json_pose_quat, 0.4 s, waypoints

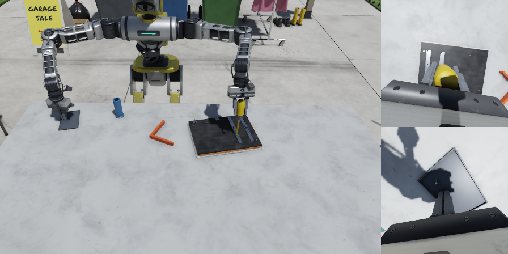R 413 -439 15, 0 0 -100, 21 98 0, 2. L 548 451 168, 37 3 -93, 9 -100 0, 37. Base. Camera 1570 227 978, -75 0 -66, -1 100 0
{"right": {"position": [0.413, -0.439, 0.015], "rotation": [0.001, -0.106, -0.994, 0.001], "gripper": 0.002}, "left": {"position": [0.548, 0.451, 0.168], "rotation": [0.009, -0.981, -0.045, -0.188], "gripper": 0.037}, "base": [0.000, 0.000, 0.000]}

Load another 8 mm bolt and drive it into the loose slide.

{"right": {"position": [0.413, -0.439, 0.014], "gripper": 0.000}, "left": {"position": [0.547, 0.452, 0.162], "rotation": [0.009, -0.981, -0.045, -0.187], "gripper": 0.027}}
